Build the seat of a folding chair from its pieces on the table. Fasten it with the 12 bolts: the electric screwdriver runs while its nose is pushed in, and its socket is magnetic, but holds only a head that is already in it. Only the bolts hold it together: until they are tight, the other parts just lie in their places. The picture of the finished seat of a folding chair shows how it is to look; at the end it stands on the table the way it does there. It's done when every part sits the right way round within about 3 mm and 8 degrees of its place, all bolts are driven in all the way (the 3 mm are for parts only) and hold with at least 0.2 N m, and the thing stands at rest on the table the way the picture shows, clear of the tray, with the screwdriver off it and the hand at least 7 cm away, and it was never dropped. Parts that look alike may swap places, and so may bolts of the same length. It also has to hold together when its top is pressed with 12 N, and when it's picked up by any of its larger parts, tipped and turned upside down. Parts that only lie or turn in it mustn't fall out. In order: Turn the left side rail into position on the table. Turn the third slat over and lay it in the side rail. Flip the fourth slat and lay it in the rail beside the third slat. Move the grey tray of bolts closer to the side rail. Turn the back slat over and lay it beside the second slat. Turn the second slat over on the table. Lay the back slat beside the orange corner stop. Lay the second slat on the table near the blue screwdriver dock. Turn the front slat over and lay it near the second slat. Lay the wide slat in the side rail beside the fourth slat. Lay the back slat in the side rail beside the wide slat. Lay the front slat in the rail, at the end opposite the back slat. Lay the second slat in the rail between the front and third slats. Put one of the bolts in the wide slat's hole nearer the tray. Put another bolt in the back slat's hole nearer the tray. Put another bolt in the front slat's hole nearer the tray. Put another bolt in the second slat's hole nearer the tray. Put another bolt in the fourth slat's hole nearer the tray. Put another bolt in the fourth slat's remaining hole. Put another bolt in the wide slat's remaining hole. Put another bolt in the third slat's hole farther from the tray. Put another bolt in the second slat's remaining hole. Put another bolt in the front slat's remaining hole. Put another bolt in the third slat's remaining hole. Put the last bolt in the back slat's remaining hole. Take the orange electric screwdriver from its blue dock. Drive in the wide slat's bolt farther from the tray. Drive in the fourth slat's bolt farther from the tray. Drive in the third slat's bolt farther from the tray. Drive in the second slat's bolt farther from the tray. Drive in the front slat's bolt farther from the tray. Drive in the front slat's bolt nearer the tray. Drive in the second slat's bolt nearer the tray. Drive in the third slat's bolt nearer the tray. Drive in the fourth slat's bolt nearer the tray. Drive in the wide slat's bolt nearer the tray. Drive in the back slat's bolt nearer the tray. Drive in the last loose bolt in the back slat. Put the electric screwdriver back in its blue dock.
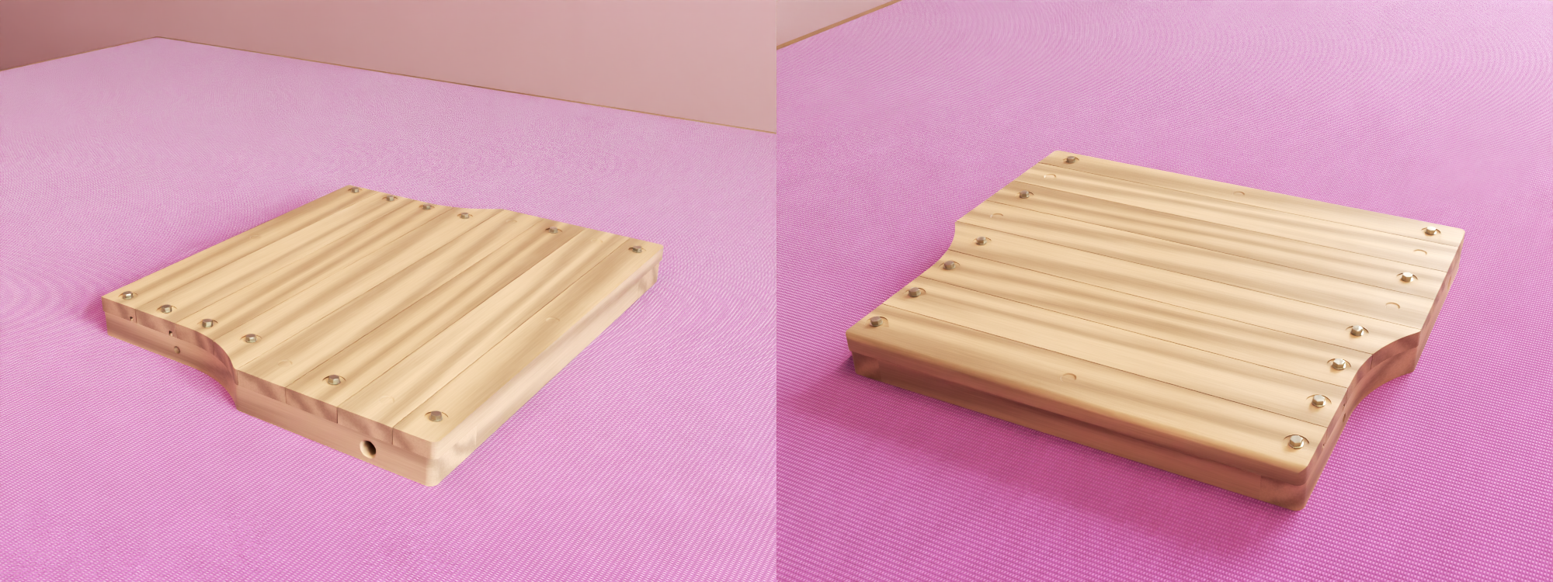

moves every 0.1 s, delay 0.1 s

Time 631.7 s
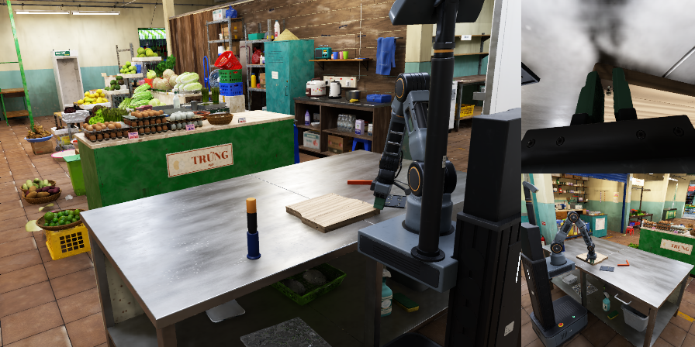C516 R613655646484598507456500410014e625531603

hold
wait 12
R500499501500500500512
R501494504500500499500
R502489509499500497500
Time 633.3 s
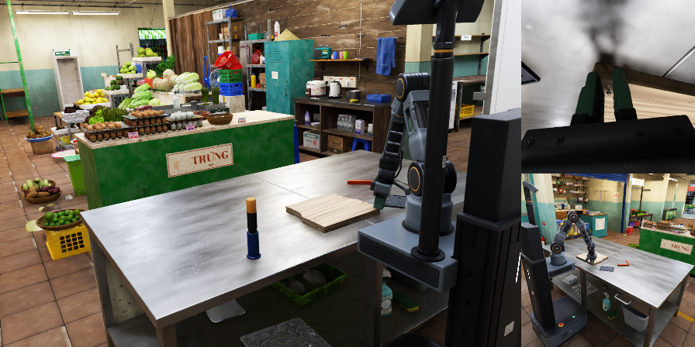C516 R613655647484598507456500410014e625531603

R506491520495500492500
R510497532492500487500
R514502543491501482500
R517503549490501480500
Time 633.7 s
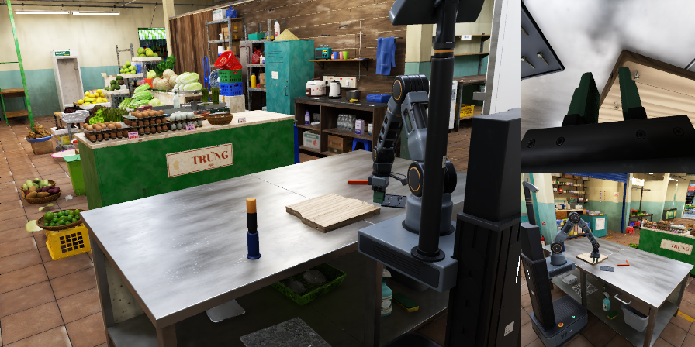C516 R616652657499600500456499410026e624533605

R519502550489500478500
R521502548488500477500
R524501539487500475500
R526500528486500473500
